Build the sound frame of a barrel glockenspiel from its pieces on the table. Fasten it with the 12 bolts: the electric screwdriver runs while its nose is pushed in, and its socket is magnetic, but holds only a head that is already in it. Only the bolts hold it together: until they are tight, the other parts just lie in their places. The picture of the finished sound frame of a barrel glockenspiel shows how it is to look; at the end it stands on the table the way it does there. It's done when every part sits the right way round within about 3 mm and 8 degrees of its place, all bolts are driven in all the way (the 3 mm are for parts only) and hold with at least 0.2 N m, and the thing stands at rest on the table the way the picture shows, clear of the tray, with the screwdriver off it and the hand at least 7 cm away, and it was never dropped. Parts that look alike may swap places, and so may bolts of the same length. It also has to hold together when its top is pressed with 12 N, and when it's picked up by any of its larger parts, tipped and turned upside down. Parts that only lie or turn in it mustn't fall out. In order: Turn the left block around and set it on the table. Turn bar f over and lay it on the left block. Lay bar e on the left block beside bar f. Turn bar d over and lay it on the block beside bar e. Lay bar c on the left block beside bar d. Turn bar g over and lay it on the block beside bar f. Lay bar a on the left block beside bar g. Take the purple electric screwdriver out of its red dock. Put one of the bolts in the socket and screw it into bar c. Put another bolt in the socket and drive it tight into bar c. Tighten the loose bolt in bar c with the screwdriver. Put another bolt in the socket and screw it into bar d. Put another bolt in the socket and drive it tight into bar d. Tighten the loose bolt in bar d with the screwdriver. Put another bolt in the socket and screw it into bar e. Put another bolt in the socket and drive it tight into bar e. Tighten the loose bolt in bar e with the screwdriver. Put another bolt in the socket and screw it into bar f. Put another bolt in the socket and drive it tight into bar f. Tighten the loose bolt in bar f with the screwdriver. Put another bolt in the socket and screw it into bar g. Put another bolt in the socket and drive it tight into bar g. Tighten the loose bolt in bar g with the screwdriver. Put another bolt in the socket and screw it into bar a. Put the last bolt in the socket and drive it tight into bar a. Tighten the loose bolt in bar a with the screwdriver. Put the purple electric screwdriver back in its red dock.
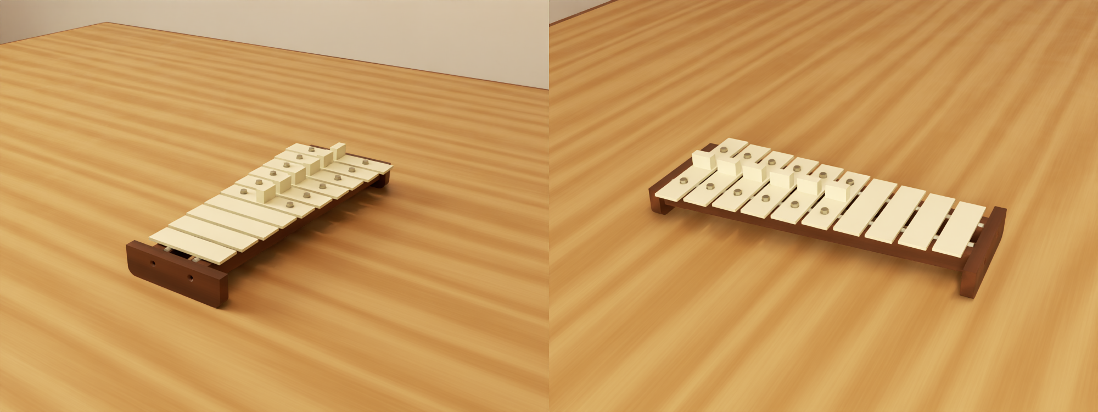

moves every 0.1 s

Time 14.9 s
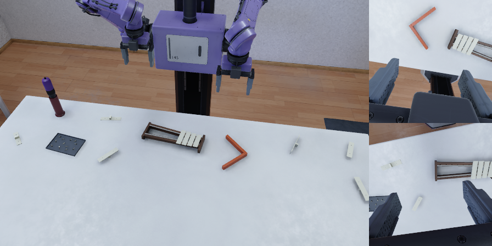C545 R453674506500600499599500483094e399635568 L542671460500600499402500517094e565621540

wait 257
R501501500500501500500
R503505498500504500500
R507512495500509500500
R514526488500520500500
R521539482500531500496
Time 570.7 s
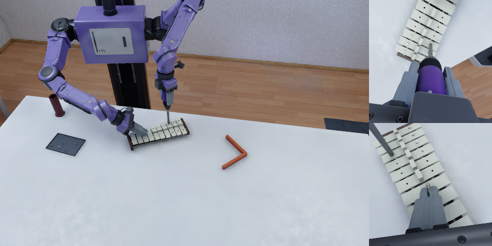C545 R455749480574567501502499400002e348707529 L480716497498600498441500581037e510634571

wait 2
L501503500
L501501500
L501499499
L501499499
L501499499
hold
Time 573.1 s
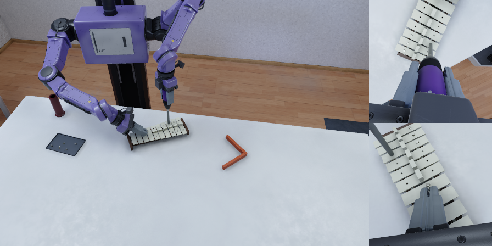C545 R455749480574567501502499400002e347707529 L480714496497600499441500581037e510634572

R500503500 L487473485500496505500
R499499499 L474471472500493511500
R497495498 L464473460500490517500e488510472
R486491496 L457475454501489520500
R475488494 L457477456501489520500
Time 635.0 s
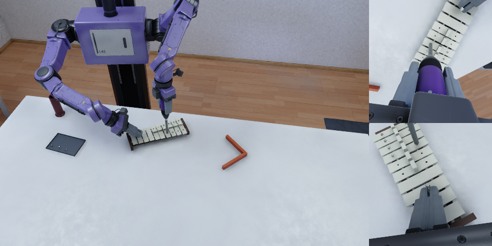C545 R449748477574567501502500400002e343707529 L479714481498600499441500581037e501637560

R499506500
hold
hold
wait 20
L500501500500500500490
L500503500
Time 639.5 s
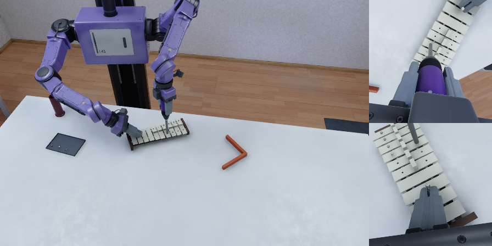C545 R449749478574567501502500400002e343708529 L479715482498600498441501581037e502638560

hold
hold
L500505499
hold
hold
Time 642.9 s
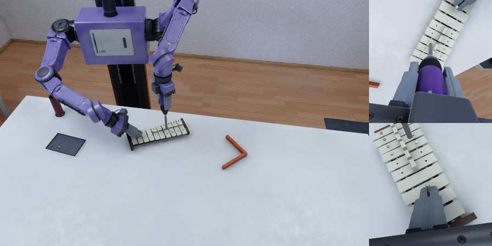C545 R449749477574567501502500400002e343708529 L478710484498600497441501581037e502635563

L489500531
L491502526
L494504517
L497508508
L499509503
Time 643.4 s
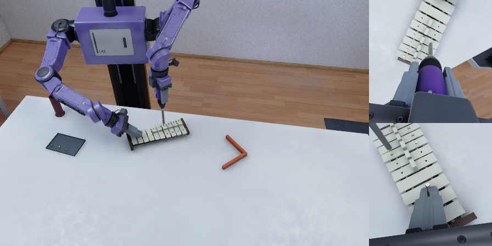C545 R449749477574567501502500400002e343708529 L475711494498600498441501581037e504632570

L500508500
L500505500
L500504500
L500503500
L502502500
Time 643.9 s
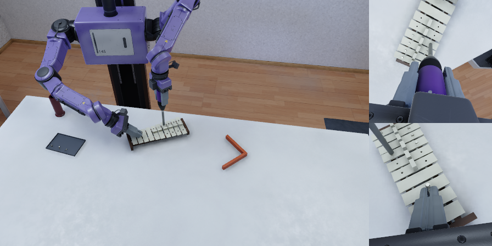C545 R449749477574567501502500400002e343708529 L475714494498600498441501581037e504633569

hold
L501501502
L499501503
L496501501
L496501498
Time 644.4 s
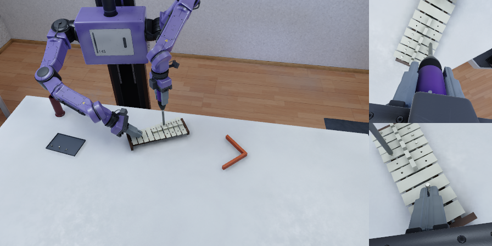C545 R449749477574567501502500400002e343708529 L475714495498600497441501581037e505632570

L498501495
L501501495
L504501498
L503502501
L501502503
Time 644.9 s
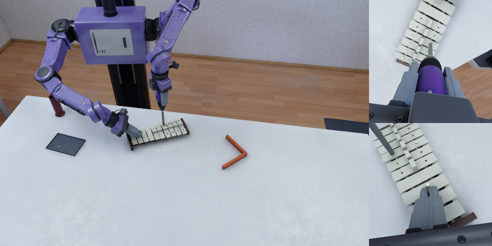C545 R449749477574567501502500400002e343708529 L475714494497600498441500581037e504633569

L499502503
L497501501
L498501498
L500501497
L501501497
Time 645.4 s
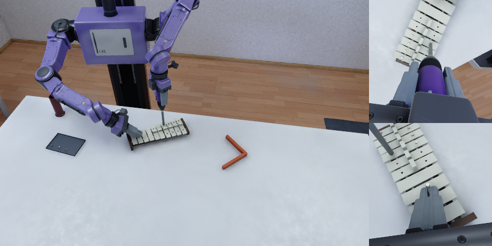C545 R449749477574567501502500400002e343708529 L474714494498600498441501581037e504632569

L501501499
L501501500
hold
hold
hold
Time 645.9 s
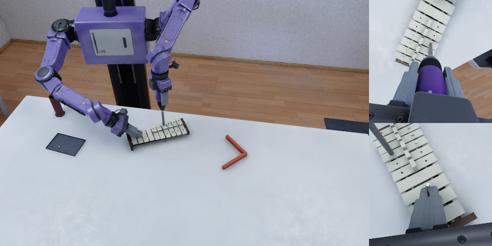C545 R449749477574567501502500400002e343708529 L475714494498600498441500581037e504632569

hold
hold
hold
hold
hold
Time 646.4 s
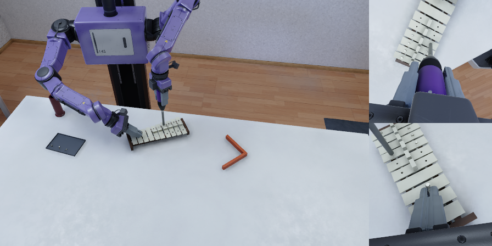C545 R449749477574567501502500400002e343708529 L475714494498600498441500581037e504633569

hold
hold
hold
hold
hold
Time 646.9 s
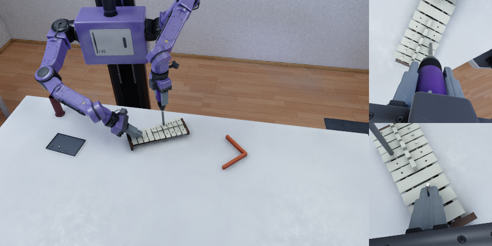C545 R449749477574567501502500400002e343708529 L475714494498600498441500581037e504633569

hold
hold
hold
hold
hold
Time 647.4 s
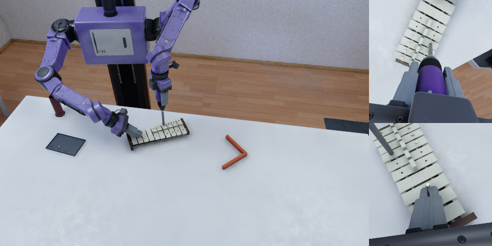C545 R449749477574567501502500400002e343708529 L475714494498600498441500581037e504633569

L500503499
L500505499
L500507499
L500508499
L500508499
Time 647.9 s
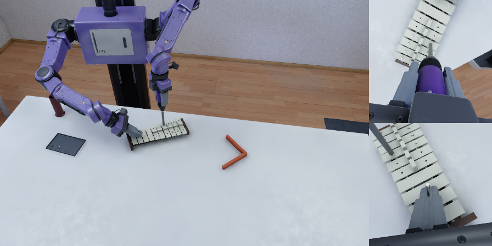C545 R449749477574567501502499400002e343708529 L475715494498600498441501581037e504633568

hold
hold
hold
hold
hold
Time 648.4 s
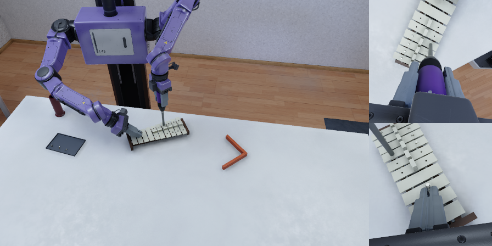C545 R449749477574567501502499400002e343708529 L474715494498600498441501581037e504633568

hold
hold
hold
hold
hold
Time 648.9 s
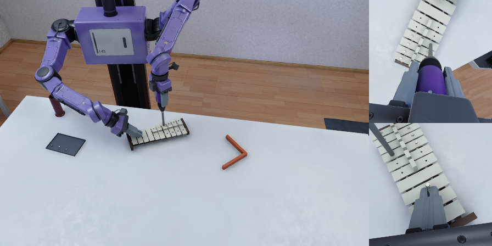C545 R449749477574567501502499400002e343708529 L474716494498600498441500581037e504633568

hold
hold
hold
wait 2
L501503499
L501501500
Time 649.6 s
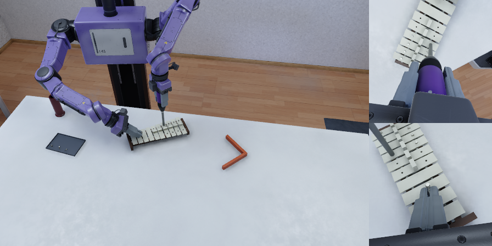C545 R449749477574567501502499400002e343708529 L475715494498600498441500581037e504633568

L501499500
L500498499
L500499499
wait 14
L500497500
L499493499
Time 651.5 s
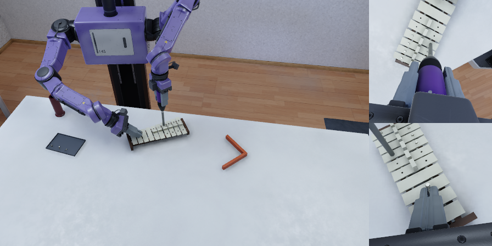C545 R449749477574567501502500400002e343708529 L475715494498600498441500581037e504633569

L494484495500499500500e497499500
L487474489500497500500
R499499500 L473470480500494501500
R497495499 L462470471500491501500
R490489499 L453470465500490501500
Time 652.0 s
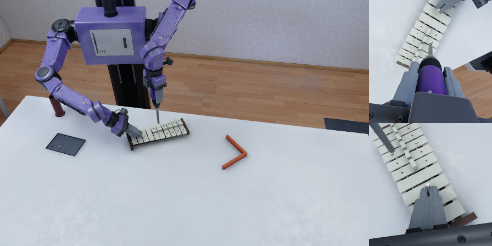C545 R449749477574567501502500400002e343707529 L468706489497600498437500577037e498631565

R484485499 L450470463499490501500
R485485501 L454476468499491502500
R491488501 L463485475499492502500
R497492501 L476496485
R500496500 L489503492
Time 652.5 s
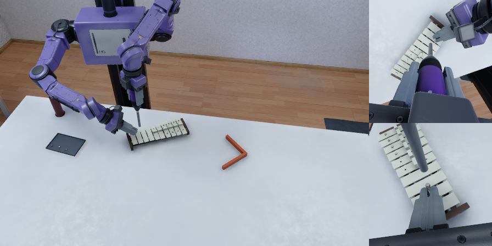C545 R444743477574567501502500400002e339705529 L450698476496600498428499569037e482634555

L497504498
R500498501 L499503500
hold
L500501500
hold
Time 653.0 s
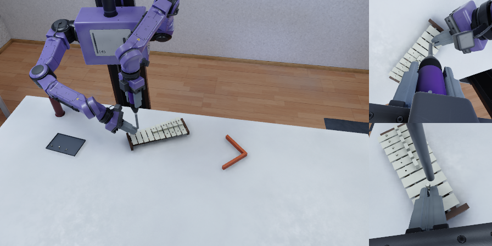C545 R444743477574567501502500400002e339705529 L449699476495600497427499569037e481634554

hold
L500499501
hold
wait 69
L499499501
L498499501500500499500
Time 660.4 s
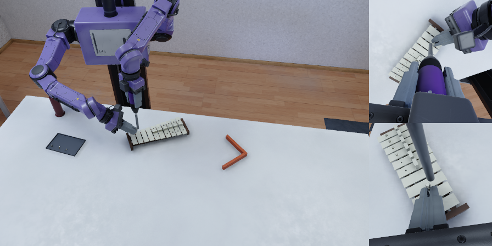C545 R444743477574567501502500400002e339705529 L449700476495600497427499569037e481634554

L496500502500500498500
L494500504500500497500
L492501505500500497500
L493501504500500497500
R500499501 L495501503
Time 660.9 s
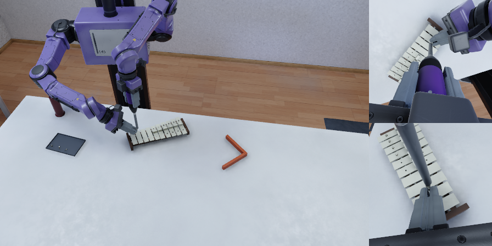C545 R444743477574567501502500400002e339705529 L447700477499600497427501569037e479633555

L498501501
R500499500 L500501500
L501501500
L501501500
L502501502
